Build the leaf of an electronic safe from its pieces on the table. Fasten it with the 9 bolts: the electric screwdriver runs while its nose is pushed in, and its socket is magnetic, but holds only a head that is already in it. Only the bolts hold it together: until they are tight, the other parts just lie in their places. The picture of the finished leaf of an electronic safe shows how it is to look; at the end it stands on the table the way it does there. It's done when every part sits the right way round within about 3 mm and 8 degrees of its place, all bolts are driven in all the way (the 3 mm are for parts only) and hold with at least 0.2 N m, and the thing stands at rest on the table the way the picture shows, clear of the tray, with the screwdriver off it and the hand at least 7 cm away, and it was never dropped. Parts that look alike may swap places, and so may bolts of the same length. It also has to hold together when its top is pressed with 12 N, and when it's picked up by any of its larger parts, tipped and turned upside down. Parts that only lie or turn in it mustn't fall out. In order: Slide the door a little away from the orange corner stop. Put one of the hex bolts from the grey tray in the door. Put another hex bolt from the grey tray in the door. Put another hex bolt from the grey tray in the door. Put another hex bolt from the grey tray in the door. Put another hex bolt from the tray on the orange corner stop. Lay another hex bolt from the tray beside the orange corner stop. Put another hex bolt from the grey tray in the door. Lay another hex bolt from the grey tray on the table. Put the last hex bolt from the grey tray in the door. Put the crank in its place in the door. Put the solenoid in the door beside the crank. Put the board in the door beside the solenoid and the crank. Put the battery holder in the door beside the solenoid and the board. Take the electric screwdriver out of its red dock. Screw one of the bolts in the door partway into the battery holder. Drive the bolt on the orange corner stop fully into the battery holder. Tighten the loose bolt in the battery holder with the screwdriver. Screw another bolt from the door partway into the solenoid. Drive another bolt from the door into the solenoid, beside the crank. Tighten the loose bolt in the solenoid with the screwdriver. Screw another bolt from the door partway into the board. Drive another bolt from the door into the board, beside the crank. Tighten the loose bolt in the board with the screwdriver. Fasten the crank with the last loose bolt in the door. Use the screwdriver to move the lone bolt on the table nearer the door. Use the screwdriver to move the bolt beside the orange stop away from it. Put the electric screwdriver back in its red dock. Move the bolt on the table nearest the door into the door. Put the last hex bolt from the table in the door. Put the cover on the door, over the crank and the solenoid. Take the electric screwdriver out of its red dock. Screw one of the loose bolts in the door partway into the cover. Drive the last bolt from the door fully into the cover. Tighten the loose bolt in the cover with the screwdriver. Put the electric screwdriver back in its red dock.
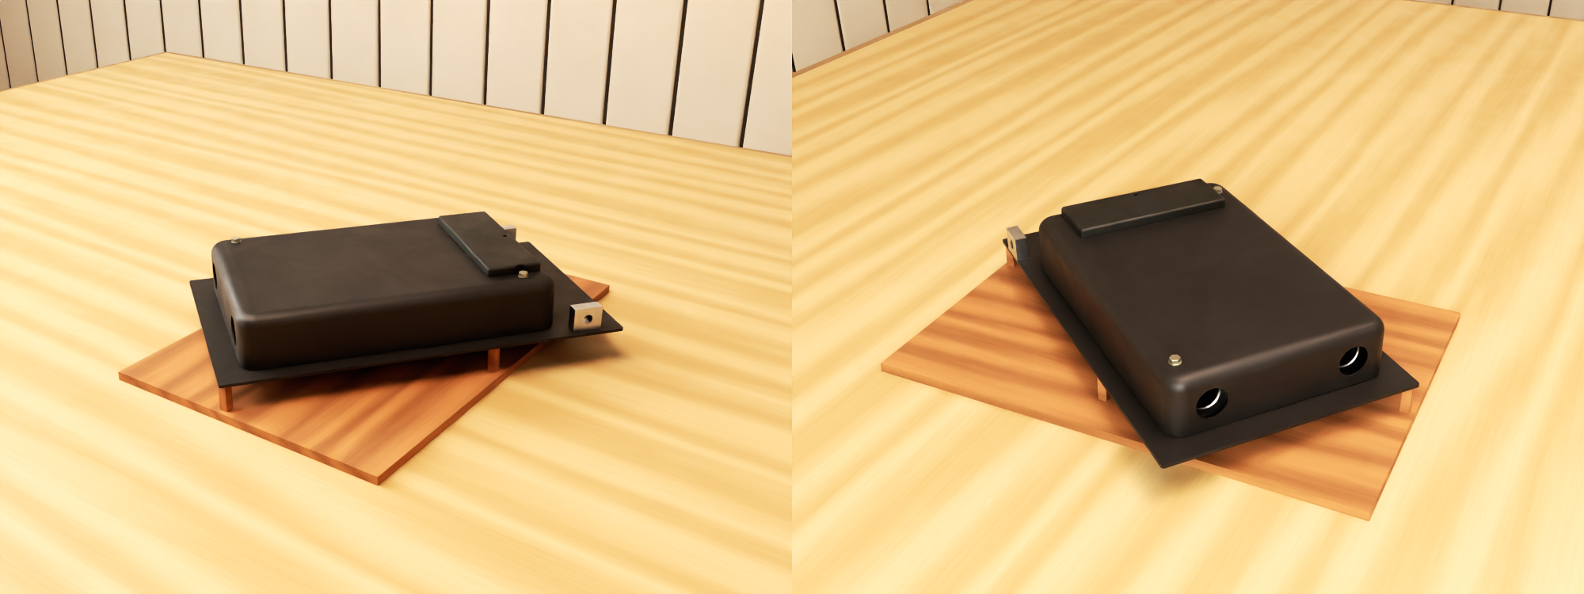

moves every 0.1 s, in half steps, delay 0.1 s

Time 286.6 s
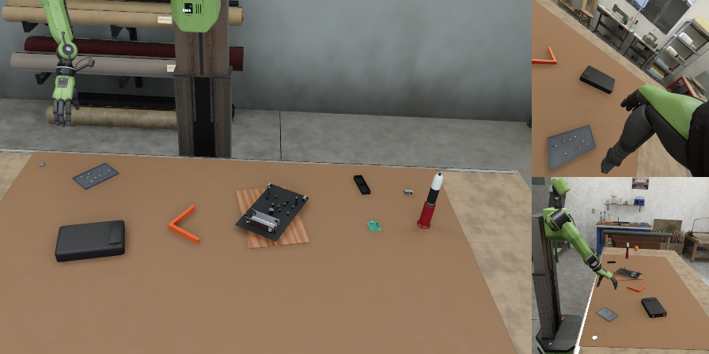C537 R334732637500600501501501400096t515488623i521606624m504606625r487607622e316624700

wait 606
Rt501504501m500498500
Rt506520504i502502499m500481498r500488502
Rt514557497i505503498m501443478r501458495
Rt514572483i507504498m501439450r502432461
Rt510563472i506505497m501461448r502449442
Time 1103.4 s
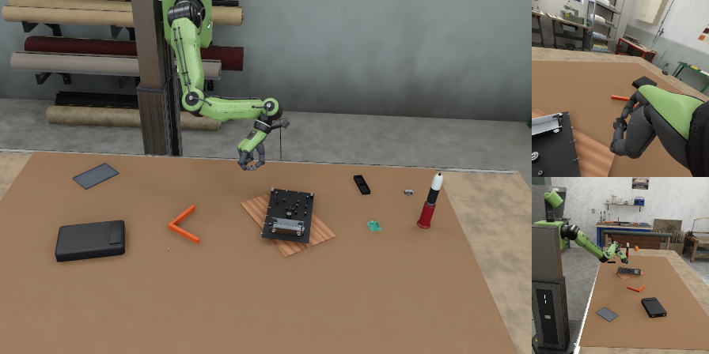C537 R498757600510596474419493441012t518528607i518566608m507545563r490543556e444721650

R514498512502496496500 B500500522
R532496525505490494500 B500500538
R543494534507486495500 B500500543
R529496526505490496500 B500500534
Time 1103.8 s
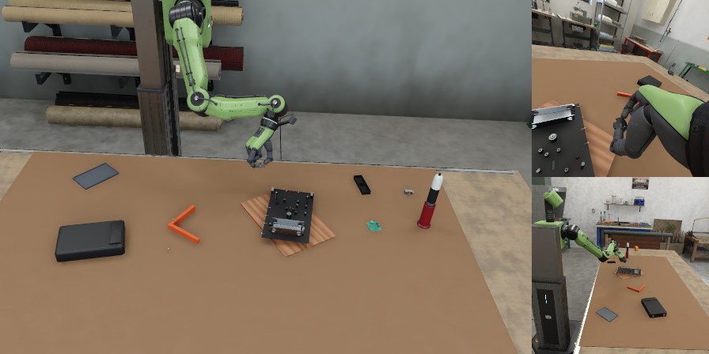C537 R509757607515596477424496435012t518528607i518566608m507545563r490543556e451722653

R500498500500500500500 B500500516
R471504474495508504500
R464504464494512506500
R474504474495510504500
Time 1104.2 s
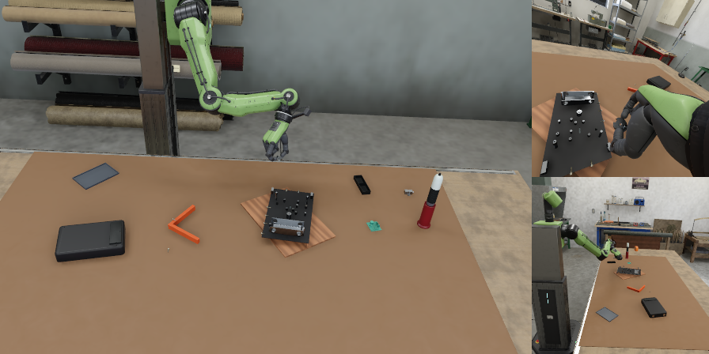C537 R520756614516596479430496429012t518528607i518566608m507545563r490543556e458722656

R489500488
R495500497499502502500
Rt500510496
hold
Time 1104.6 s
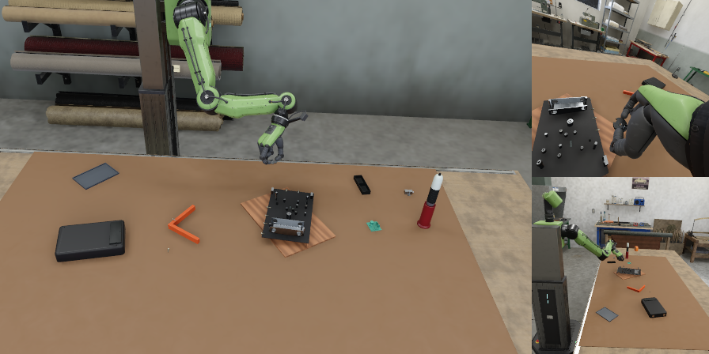C537 R515757610513596476426493433012t518528607i518566608m507545563r490543556e456721655

hold
hold
hold
hold
B505500500
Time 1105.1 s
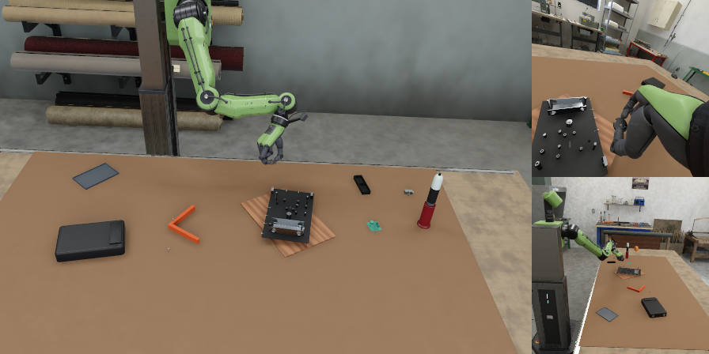C537 R515757610513596476426493433012t517528607i518566608m507545563r490543556e456721655

B513500500
B524500499
R504502501 B533500499
R503502499 B543500499
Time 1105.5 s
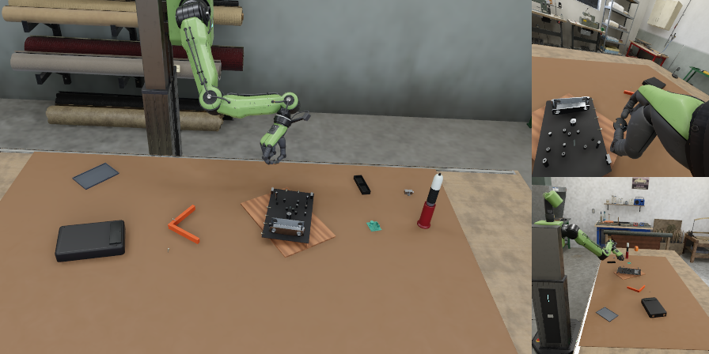C537 R521757610513596476426493433012t517528607i518566608m507545563r490543556e465721655

B550500499
B557500498
R501500498 B563500498
R501500498500502500500 B568500497
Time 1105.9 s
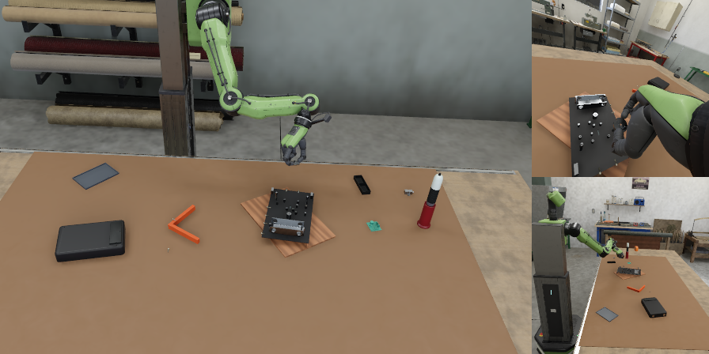C537 R539757610513596476426493433012t517528607i518566608m507545563r490543556e481721655

B571500497
R500500500 B573500497
B573500498
B572500498
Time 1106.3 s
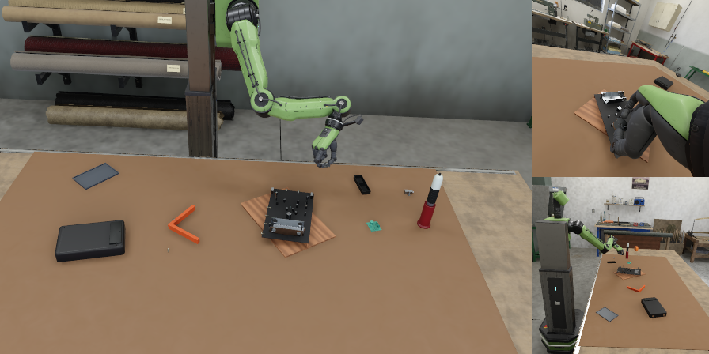C537 R567757609512596475425493434012t517528607i518566608m507545563r490543556e509721655

R499500502 B569500498
B565500498
B560500498
B554500498
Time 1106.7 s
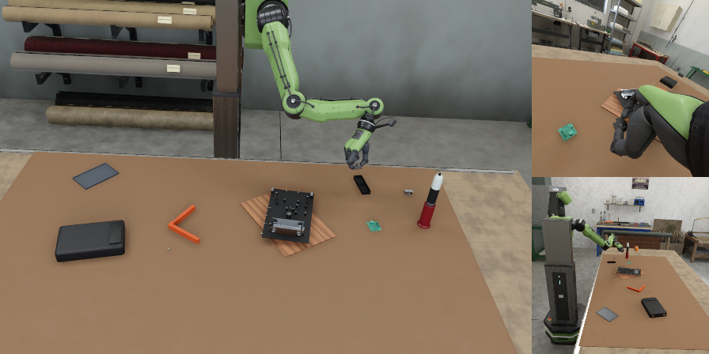C537 R595757609512596475425493435012t517528607i518566608m507545563r490543556e537721654

B546500498
B537500499
R497498501500498500500 B528500499
B518500499
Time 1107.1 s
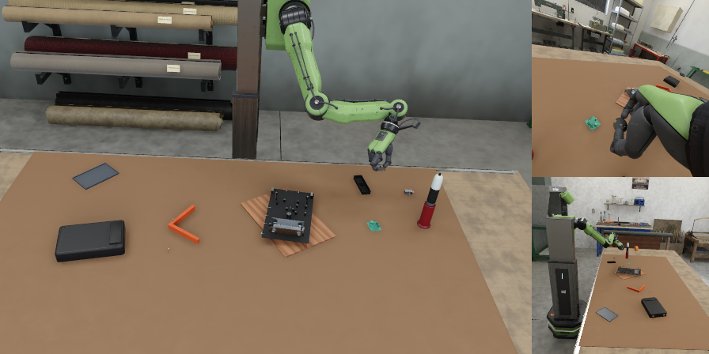C537 R614757608512596475424492435012t517528607i518566608m507545563r490543556e556721654

R499498502
R495498497 B501500491
R484500488497506501500 B499500477
R467502473495510504500 B500500463
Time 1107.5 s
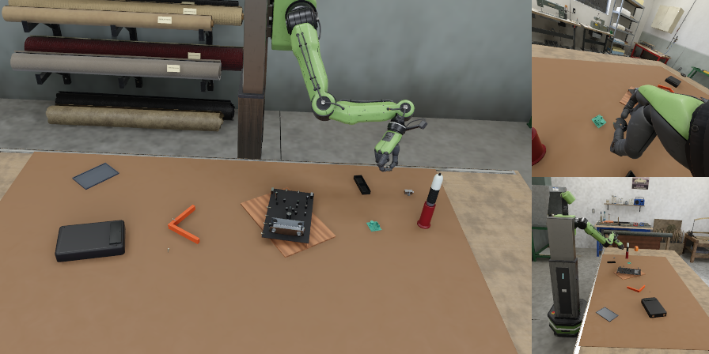C537 R616757606511596475424492436012t517528607i518566608m507545563r490543556e557721652

R466504471494512506500 B500500463
B500500475
R509498509501498498500 B500500486
R521496517502494496500 B500500481
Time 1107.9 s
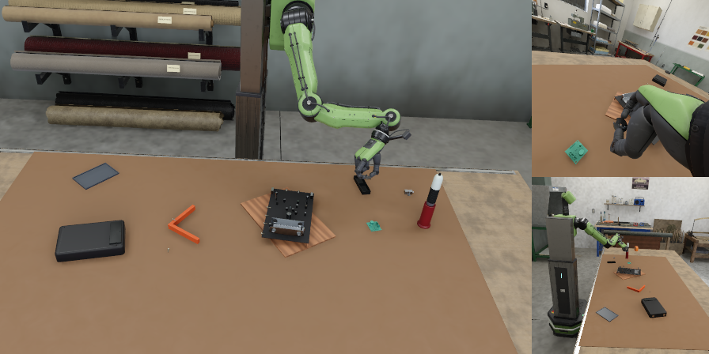C537 R597758594505596471415488448012t517528607i518566608m507545563r490543556e548720649

R506498505500498500500 B500500467
R482502487498504504500 B500500461
R478504486498506504500 B500500470
R504500501501500498500 B500500484
